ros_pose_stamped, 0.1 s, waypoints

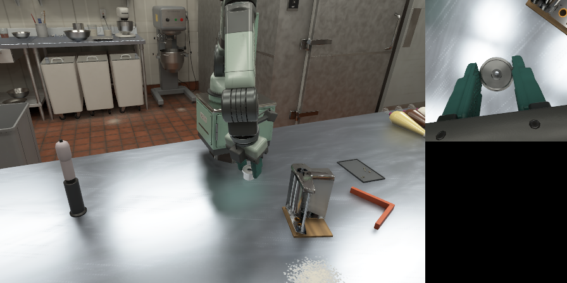R 396 -136 176, -26 30 -92, 88 47 -9, 38. Camera 975 -466 579, -84 32 -44, 35 94 1
pose: {position: {x: 0.3959, y: -0.1360, z: 0.1763}, orientation: {x: -0.509, y: -0.836, z: -0.063, w: 0.195}}
gripper: {position: 0.0378}

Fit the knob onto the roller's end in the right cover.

pose: {position: {x: 0.4178, y: -0.0970, z: 0.1954}, orientation: {x: -0.457, y: -0.868, z: -0.058, w: 0.185}}
gripper: {position: 0.0002}
